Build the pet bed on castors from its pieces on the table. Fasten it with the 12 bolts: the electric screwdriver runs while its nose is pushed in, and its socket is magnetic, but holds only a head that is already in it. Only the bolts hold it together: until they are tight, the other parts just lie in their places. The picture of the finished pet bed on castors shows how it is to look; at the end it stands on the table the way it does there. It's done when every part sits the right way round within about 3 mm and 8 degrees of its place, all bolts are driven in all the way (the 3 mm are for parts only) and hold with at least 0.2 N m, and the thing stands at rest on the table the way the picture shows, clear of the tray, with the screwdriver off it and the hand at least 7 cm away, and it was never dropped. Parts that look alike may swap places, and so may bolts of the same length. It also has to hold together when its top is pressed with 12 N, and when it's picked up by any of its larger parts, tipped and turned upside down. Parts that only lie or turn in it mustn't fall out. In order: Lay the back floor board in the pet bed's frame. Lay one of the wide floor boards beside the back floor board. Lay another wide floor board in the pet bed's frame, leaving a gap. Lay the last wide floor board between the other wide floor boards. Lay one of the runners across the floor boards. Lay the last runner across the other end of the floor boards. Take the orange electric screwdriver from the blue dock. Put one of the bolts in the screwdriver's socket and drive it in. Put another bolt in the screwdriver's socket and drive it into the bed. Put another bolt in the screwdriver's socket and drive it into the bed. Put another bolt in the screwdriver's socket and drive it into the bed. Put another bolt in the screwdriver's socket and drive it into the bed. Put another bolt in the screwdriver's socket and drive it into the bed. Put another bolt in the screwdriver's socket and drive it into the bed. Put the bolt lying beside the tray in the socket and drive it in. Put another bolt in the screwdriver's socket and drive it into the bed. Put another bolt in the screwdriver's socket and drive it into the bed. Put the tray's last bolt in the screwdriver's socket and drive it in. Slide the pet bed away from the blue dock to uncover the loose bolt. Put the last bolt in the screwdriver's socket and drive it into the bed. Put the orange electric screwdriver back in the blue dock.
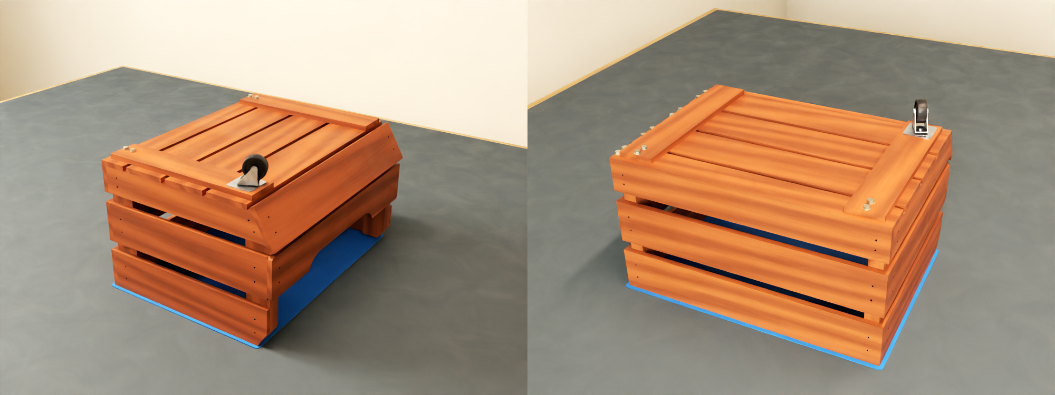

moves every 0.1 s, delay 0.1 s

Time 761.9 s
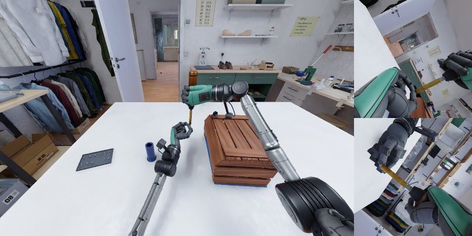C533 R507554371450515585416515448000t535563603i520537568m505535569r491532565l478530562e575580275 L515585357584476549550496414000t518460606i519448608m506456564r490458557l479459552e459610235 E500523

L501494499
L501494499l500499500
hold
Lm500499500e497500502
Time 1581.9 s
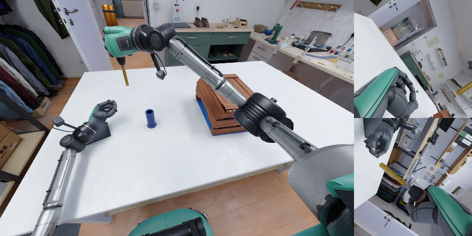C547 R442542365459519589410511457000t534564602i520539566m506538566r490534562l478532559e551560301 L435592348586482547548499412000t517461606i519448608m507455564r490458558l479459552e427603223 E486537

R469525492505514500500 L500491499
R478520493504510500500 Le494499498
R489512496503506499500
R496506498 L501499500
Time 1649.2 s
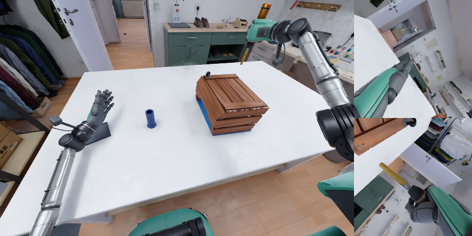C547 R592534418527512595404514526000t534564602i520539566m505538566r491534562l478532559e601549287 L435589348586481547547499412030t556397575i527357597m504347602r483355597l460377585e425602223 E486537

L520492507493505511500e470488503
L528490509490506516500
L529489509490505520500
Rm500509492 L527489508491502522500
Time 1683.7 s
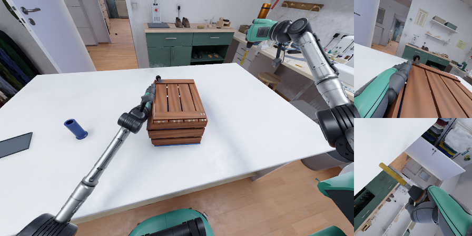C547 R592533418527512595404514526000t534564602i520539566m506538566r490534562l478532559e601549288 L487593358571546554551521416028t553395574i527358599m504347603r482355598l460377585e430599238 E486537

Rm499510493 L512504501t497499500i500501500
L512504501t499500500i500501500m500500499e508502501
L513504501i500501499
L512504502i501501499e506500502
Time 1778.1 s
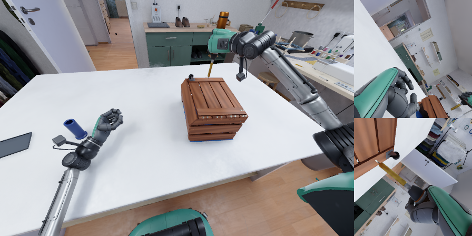C547 R549540395522512597403514520000t534564602i520539566m505537566r490534562l478532559e605558279 L447592332586480547548500412001t517465607i518441608m507457574r490460566l479461559e430605205 E486537

R543505519499505500500
R537505516500505500500m500510493
R528505512500504500500
R516506506
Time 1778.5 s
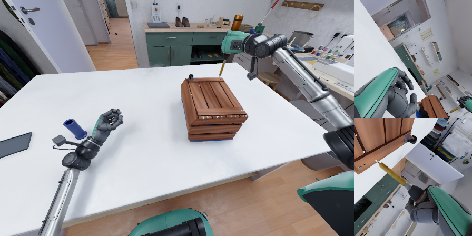C547 R565542402528512595405514526000t534564602i520539566m505537566r490534562l478532559e607556278 L446592332586481547548500412001t517465607i518441608m507457574r490460566l479461559e430605205 E486537

R506504502
R502502500r499510493
hold
hold
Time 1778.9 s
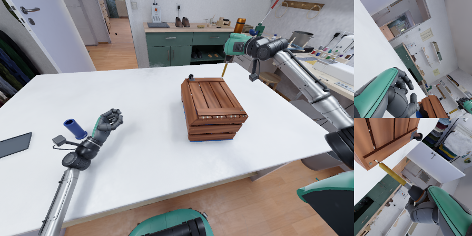C547 R567544403528512595405515527000t534564602i520539566m505538566r491534562l478532559e607556278 L447592332586480547548500412001t517465607i518441608m507457574r490460566l479461559e430605205 E486537

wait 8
Rl501507489
hold
Rr499510492
hold
hold
hold
hold
hold
hold
hold
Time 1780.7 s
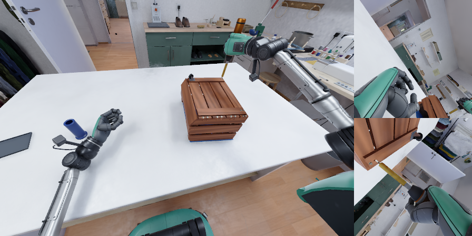C547 R566544403528512595405515527000t534564602i520539566m505537566r491534562l478532559e607556278 L447592332586480547548500412001t517465607i518441608m507457574r490460566l479461559e430605205 E486537

Rl500507490
hold
hold
Ri500508491
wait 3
Rr499510493
hold
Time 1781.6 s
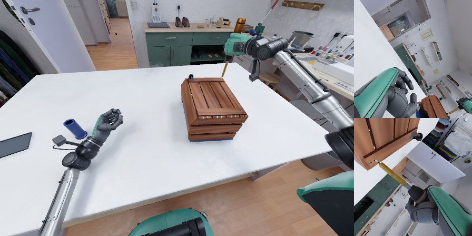C547 R566544403528512595405515527000t534565602i520539566m505538566r491534562l478532559e607556278 L447592332586480547548500412001t517465607i518441608m507457574r490460566l479461559e430605205 E486537

hold
Rm500510493
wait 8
Ri501507490l500507489
hold
Rr498510492
hold
hold
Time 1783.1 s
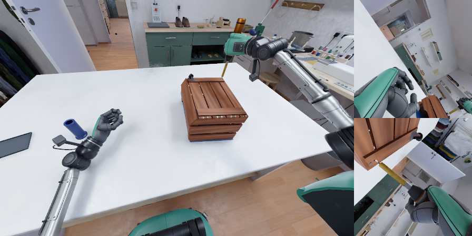C547 R566544403528512595405515527000t534564602i520539566m506538566r490534562l478532559e607556278 L447592332586480547548500412001t517465607i518441608m507457574r490460566l479461559e430605205 E486537

hold
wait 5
Rl501507489
Rr499510493
Ri500508491
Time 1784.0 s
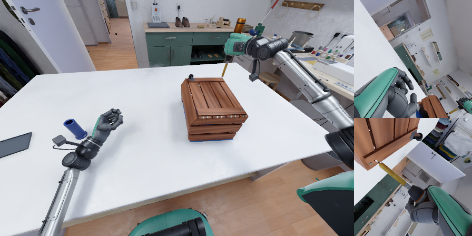C547 R566544403528512595405515527000t534564602i520539566m506538566r490534562l478532559e607556278 L447592332586480547548500412001t517465607i518441608m507457574r490460566l479461559e430605205 E486537

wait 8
Rm499510493r499510492
hold
hold
Rl500507490
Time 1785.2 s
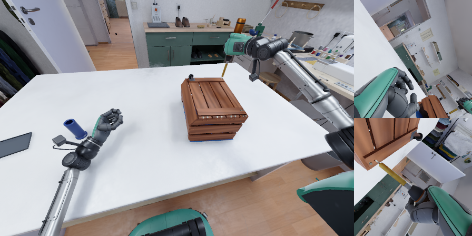C547 R566544403528512595405515527000t534564602i520539566m505538566r491534562l478532559e607556278 L447592332586480547548500412001t517465607i518441608m507457574r490460566l479461559e430605205 E486537

Ri501507491
hold
Rm500510493
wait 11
Rr499510493
hold
hold
hold
hold
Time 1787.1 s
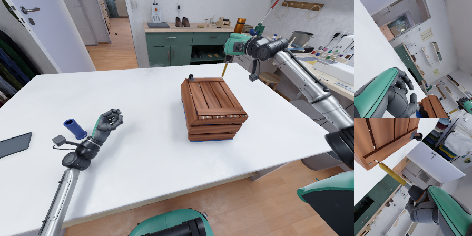C547 R566544403528512595405515527000t534564602i520539566m505538566r491534562l478532559e607556278 L447592332586480547548500412001t517465607i518441608m507457574r490460566l479461559e430605205 E486537

hold
Rm500510493
hold
hold
hold
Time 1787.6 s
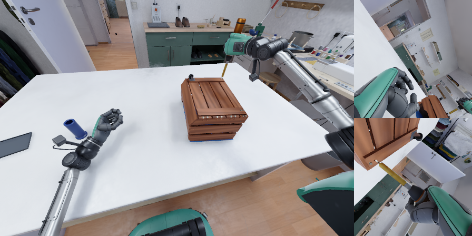C547 R566544403528512595405515527000t534565602i520539566m506538566r491534562l478532559e607556278 L447592332586480547548500412001t517465607i518441608m507457574r490460566l479461559e430605205 E486537

hold
Ri500508491
Rl501507489
hold
hold
hold
Rl500507489
hold
hold
hold
hold
Rr499510492
hold
hold
Ri501507490
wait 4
Rr498510492
hold
hold
hold
Ri501508491
hold
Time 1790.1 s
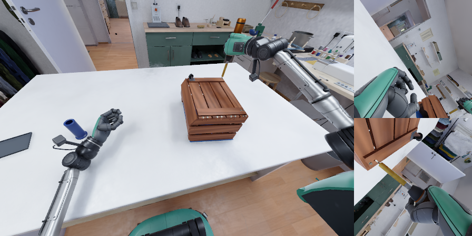C547 R566544403528512595405515527000t534564602i520539566m506538566r490534562l478532559e607556278 L447592332586480547548500412001t517465607i518441608m507457574r490460566l479461559e430605205 E486537

hold
hold
hold
Rr499510493
Ri500508491
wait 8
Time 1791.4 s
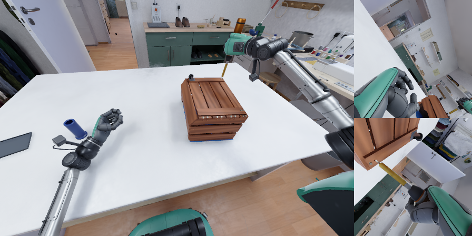C547 R566544403528512595405515527000t534564602i520539566m506538566r490534562l478532559e607556278 L447592332586480547548500412001t517465607i518441608m507457574r490460566l479461559e430605205 E486537

hold
R499499500
R499500502
R500501503
R500501503
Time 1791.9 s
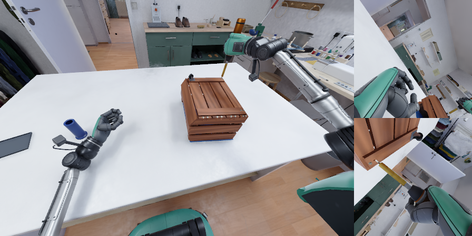C547 R566544404528512595405515527000t534565602i520539566m506538566r490534562l478532559e607556278 L447592332586480547548500412001t517465607i518441608m507457574r490460566l479461559e430605205 E486537

R500501502
R500502500
R500502499r499510492
R500502499m499509492
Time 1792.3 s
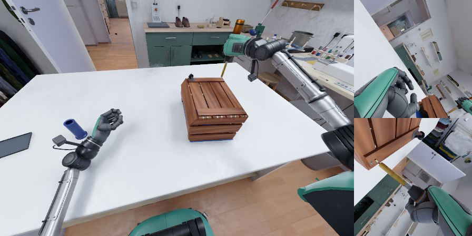C547 R566546404528512595405514527000t534565602i520539566m506538566r490534562l478532559e606556278 L447592332586480547548500412001t517465607i518441608m507457574r490460566l479461559e430605205 E486537

hold
hold
hold
hold
Ri501507491m500510493
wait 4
R500500500
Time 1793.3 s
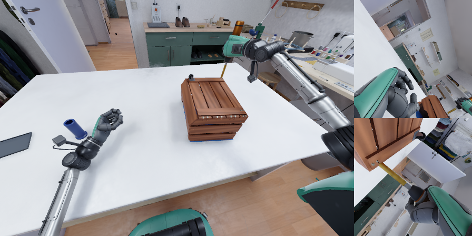C547 R566546404528512595405514527000t534564602i520539566m505537566r491534562l478532559e606557278 L447592332586480547548500412001t517465607i518441608m507457574r490460566l479461559e430605205 E486537

R500501500
hold
R500499499
hold
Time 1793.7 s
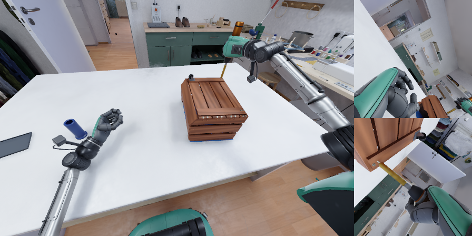C547 R566547405528512595405514527000t534564602i520539566m505537566r491534562l478532559e606557278 L447592332586480547548500412001t517465607i518441608m507457574r490460566l479461559e430605205 E486537

Rr499510493
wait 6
R500500499
R500501499
R500501500m500510493
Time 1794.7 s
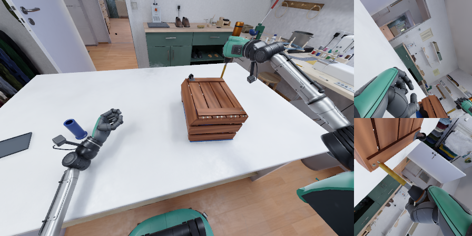C547 R566547404528512595405514527000t534564602i520539566m505538566r491534562l478532559e607557278 L447592332586480547548500412001t517465607i518441608m507457574r490460566l479461559e430605205 E486537

R500501500
R500501500
R500502501
hold
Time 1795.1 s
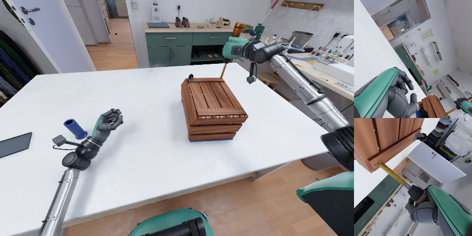C547 R567548405528513595405514527000t534564602i520539566m506538566r491534562l478532559e606557279 L447592332586480547548500412001t517465607i518441608m507457574r490460566l479461559e430605205 E486537

R500503501
R500504501
hold
Ri500508491
R500504501
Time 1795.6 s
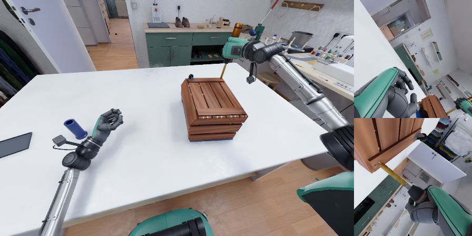C547 R567548405528513595405514526000t534564602i520539566m506538566r491534562l478532559e606557279 L447592332586480547548500412001t517465607i518441608m507457574r490460566l479461559e430605205 E486537

hold
hold
R501504501
hold
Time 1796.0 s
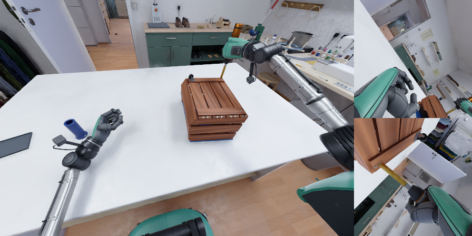C547 R566548405528513595405514526000t534565602i520539566m506538566r491534562l478532559e606557279 L447592332586480547548500412001t517465607i518441608m507457574r490460566l479461559e430605205 E486537

R500505501
hold
R500505501
hold
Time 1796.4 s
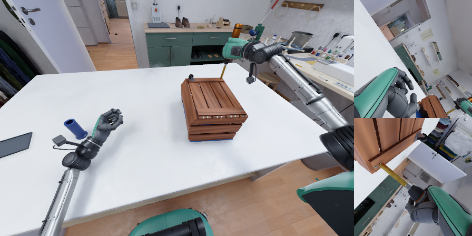C547 R567548405528514595405514526000t534565602i520539566m506538566r491534562l478532559e606557279 L447592332586480547548500412001t517465607i518441608m507457574r490460566l479461559e430605205 E486537

R501505501
hold
R500505501
R500505501
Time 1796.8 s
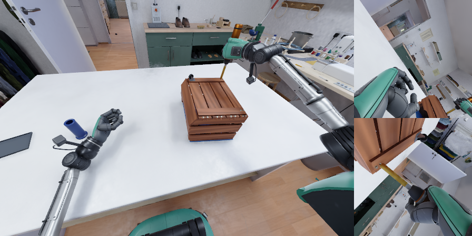C547 R567549405528514595405514526000t534565602i520539566m506538566r491534562l478532559e606557279 L447592332586480547548500412001t517465607i518441608m507457574r490460566l479461559e430605205 E486537

R500506501r498509492
hold
hold
R501506502l501508490
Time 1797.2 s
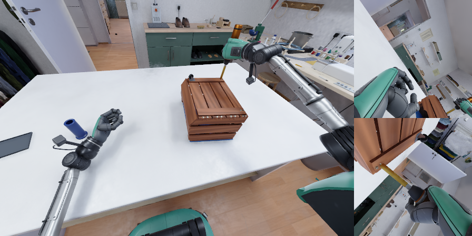C547 R567549405528514595405514526000t534565602i520539566m505538566r490534562l478532559e606557279 L447592332586480547548500412001t517465607i518441608m507457574r490460566l479461559e430605205 E486537

hold
Ri501507490m499510493
R500506501
Rr499510492l500509489
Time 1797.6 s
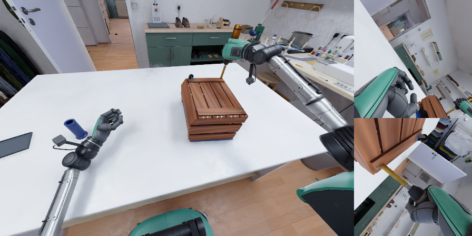C547 R567549405528514595405514526000t534564602i520539566m505538566r490534562l478532559e606557279 L447592332586480547548500412001t517465607i518441608m507457574r490460566l479461559e430605206 E486537

R501506501
R501506501
Rm500510493
Rl499509489
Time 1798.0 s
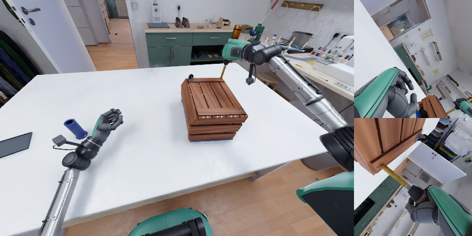C547 R567549405528514595405514526000t534564602i520539566m505538566r490534562l478532559e606557279 L447592332586480547548500412001t517465607i518441608m507457574r490460566l479461559e430605206 E486537

Ri501508491r500510493
hold
hold
hold
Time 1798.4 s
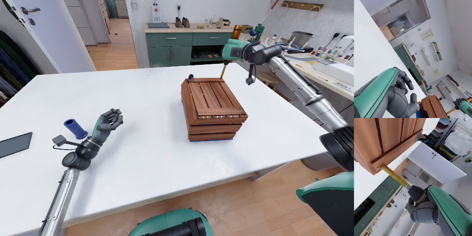C547 R567550405528514595405514526000t534564602i520539566m505538566r491534562l478532559e606557279 L447592332586480547548500412001t517465607i518441608m507457574r490460566l479461559e430605206 E486537

Rm500510493l500509489
hold
hold
hold
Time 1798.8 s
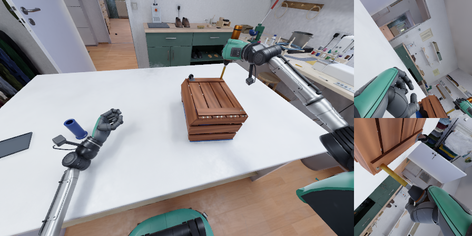C547 R567550405528514595405514526000t534564602i520539566m505538566r491534562l478532559e606557279 L447592332586480547548500412001t517465607i518441608m507457574r490460566l479461559e430605205 E486537

Rr499510493
hold
Rm500510493
Rr498509492l500509488
